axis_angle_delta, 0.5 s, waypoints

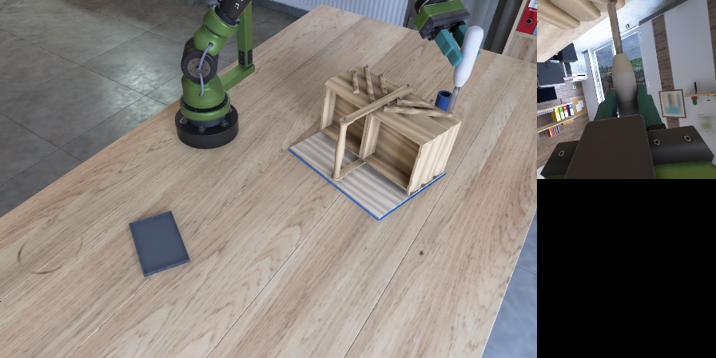R 552 196 1073, 78 -46 -43, 51 86 1, 33. Camera 708 -728 1533, -41 59 -69, 82 57 1

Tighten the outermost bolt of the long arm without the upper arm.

position: 0.1 -0.1 -0.4; rotation: -0.61 0.58 -0.54 0.2; gripper: 0.0
